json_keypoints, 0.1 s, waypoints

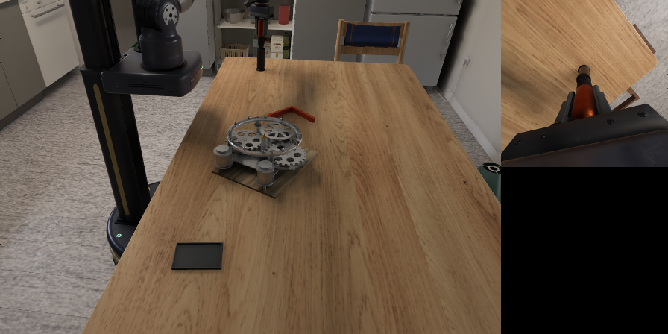R 358 581 945, 0 -1 -100, -86 50 0, 33. Base. Camera 514 -1245 1439, -9 81 -57, 99 12 1
{"arm": {"points": [358.0, 582.5, 1064.7, 380.6, 568.0, 944.8, 334.7, 594.7, 944.6]}, "base": [0.0, 0.0, 0.000]}

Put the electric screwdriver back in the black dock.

{"arm": {"points": [358.2, 582.2, 1062.8, 366.6, 576.4, 942.8, 349.3, 586.5, 942.7]}, "base": [0.1, 0.6, 0.000]}
